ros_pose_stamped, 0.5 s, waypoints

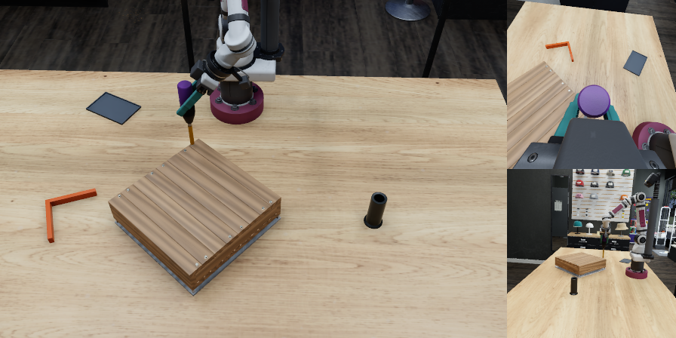R 270 -110 236, 0 -62 -78, -100 0 0, 36. Camera 1241 123 1080, -67 -4 -74, -5 100 -1
pose: {position: {x: 0.2699, y: -0.1101, z: 0.2357}, orientation: {x: 0.669, y: -0.667, z: 0.231, w: 0.233}}
gripper: {position: 0.0360}

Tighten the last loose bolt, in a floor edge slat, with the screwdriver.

pose: {position: {x: 0.2702, y: -0.1098, z: 0.2366}, orientation: {x: 0.668, y: -0.668, z: 0.232, w: 0.231}}
gripper: {position: 0.0009}
